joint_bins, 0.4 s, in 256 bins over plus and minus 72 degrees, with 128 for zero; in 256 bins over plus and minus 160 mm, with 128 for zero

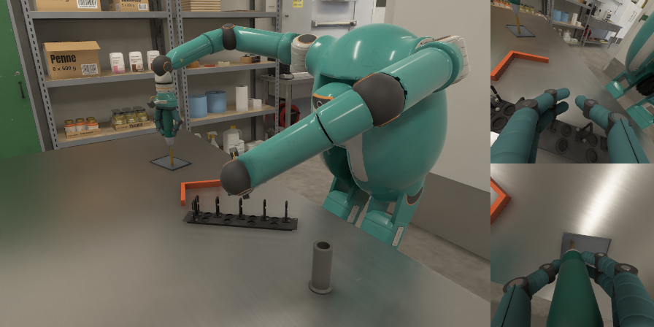R joints 87 90 -88 85 -78 73 -106, 470 -497 903, -1 -1 -100, 47 -88 1, 26, tips 0 -22 145, 12 21 146, -12 21 146. L joints 93 37 -105 65 -8 69 168, 438 -9 864, -53 -71 -47, -85 48 23, 8, tips 0 13 146, 12 -12 147, -12 -13 147. Torso joints 461. Base. Camera 889 732 1259, -48 -80 -36, -85 52 -2

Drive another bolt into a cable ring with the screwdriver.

128 129 128 133 127 128 133 23 128 128 128 128 128 128 128 128 128 128 128 128 128 128 128 128 18 128 128 128 128 128 128 128 128 128 128 128 128 128
